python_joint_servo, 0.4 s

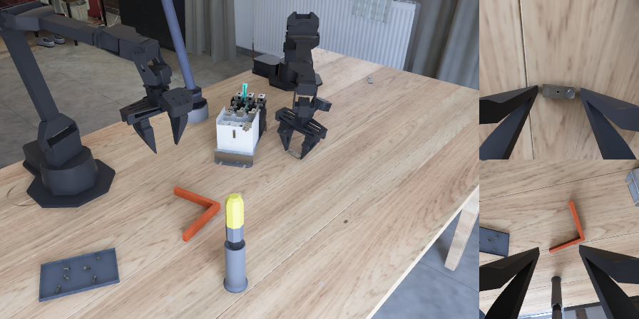R joints 20 -14 112 -1 76 28, 347 -365 190, 10 3 -99, 13 99 4, 50. L joints 51 53 45 4 88 140, 400 33 16, -12 3 -99, -99 1 12, 53. Camera 1019 -832 664, -59 60 -54, 72 69 -1
right.servo_j([0.357, -0.239, 1.948, -0.010, 1.329, 0.487])
right.gripper.move(0.050)
left.servo_j([0.883, 0.929, 0.780, 0.072, 1.531, 2.435])
left.gripper.move(0.053)

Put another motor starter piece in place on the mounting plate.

left.servo_j([0.875, 0.873, 0.780, 0.068, 1.591, 2.447])
